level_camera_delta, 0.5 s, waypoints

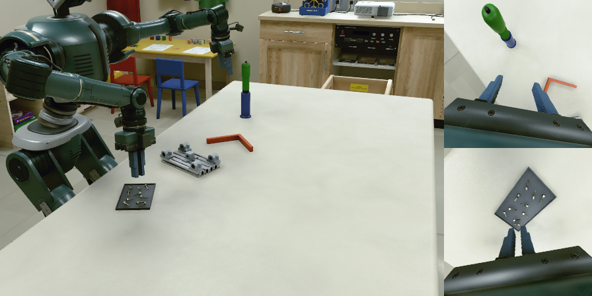R -242 590 1209, 2 99 -17, 59 12 80, 12. L 11 442 1800, 14 97 20, 36 14 -92, 63. Base. Camera 682, 0 39 92, 100 1 0

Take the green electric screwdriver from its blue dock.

R511508505511458505500 L523473568478469511500
